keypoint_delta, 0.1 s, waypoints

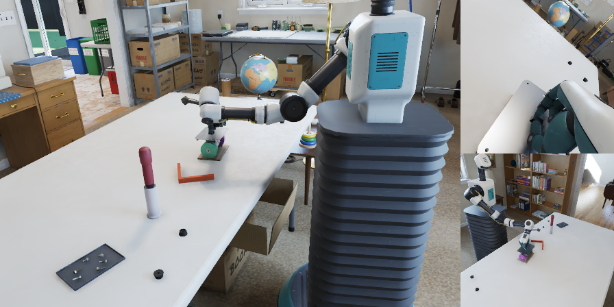R -95 591 1452, -6 100 7, 23 -5 97, 0, tips 18 35 107, 19 53 108, 7 45 63, -10 43 56, -22 42 51. Base. Camera 682, -2 43 90, 100 4 0

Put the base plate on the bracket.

R501499500498501499498500508t501511495i503487490r500500500l500500500 B500500500
